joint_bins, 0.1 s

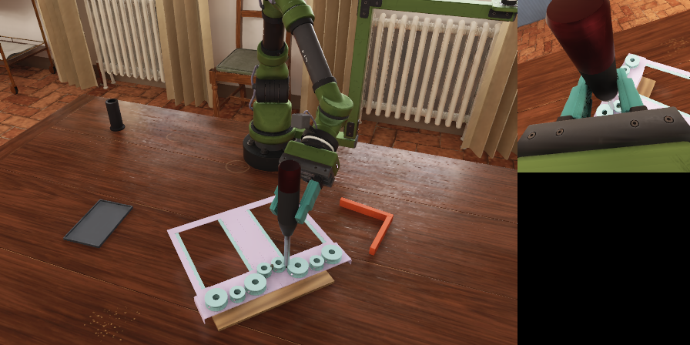R joints -18 16 23 117 -108 53 -73, 463 193 974, 85 -13 -50, -15 -99 0, 38. Camera 1028 359 1478, -76 -30 -58, -35 93 -1

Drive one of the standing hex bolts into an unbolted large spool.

128 128 128 128 128 128 128 75
